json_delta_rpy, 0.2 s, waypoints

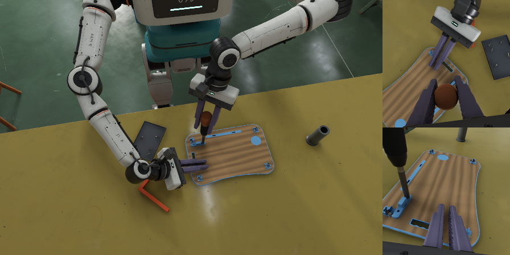R 556 -6 27, -13 80 -58, 99 17 0, 10. L 479 3 180, 28 -20 -94, -58 -82 0, 35. Base. Camera 806 -93 871, -43 7 -90, 16 99 0

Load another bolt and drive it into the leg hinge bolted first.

{"right": {"position": {"x": -1.2, "y": -0.4, "z": -2.9}, "rotation": {"roll": -0.3, "pitch": 0.0, "yaw": 0.1}, "grip": 0.08}, "left": {"position": {"x": -0.2, "y": -0.1, "z": 16.9}, "rotation": {"roll": 0.1, "pitch": -0.1, "yaw": 0.0}, "grip": 0.19}, "base": {"forward": 0.0, "left": 0.1, "turn_left": 0.0}}
